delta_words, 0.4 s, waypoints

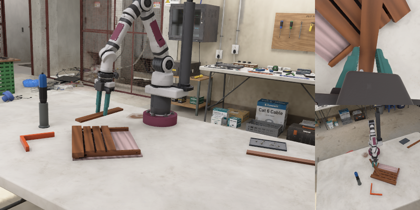R -223 374 1375, -10 99 3, -86 -10 50, 30. Camera 468, 1 24 97, 100 -5 0

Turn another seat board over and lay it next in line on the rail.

R right 45 down 4 near 74 tipaway 1 ccw 25 tipleft 2 close 30
